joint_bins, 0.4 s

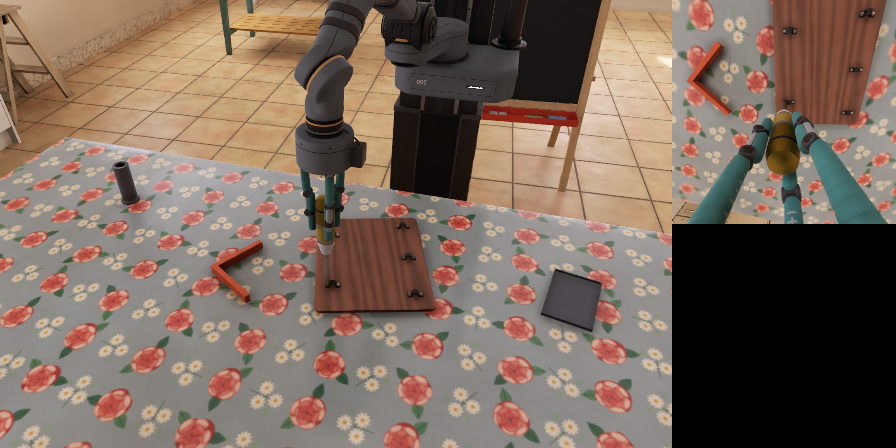R joints 22 -14 50 76 -17 62 -83, 658 -116 172, 2 -1 -100, -87 50 -2, 36. Torso joints 801. Base. Camera 1398 141 766, -76 -24 -60, -29 96 -1

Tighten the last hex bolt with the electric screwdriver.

128 128 128 128 128 128 128 0 128 128 128 128
